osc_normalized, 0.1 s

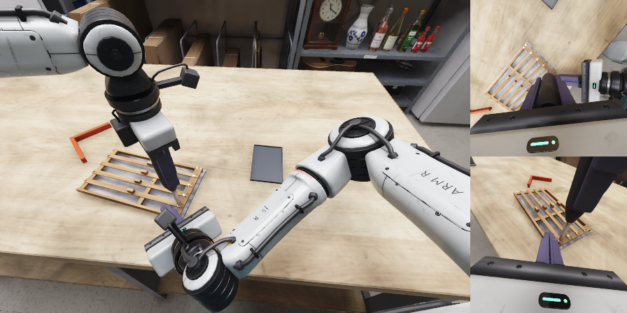R 411 110 37, 74 39 -54, 47 -88 0, 1. L 432 83 153, 2 -1 -100, -88 -47 -1, 36. Base. Camera 147 -13 503, 66 -11 -74, -16 -99 0

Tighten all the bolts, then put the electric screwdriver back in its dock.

[0.000, 0.000, 0.000, 0.000, 0.000, 0.000, 0.92, 0.000, 0.000, 0.000, 0.000, 0.000, 0.000, 0.59, 0.000, 0.000, 0.000]
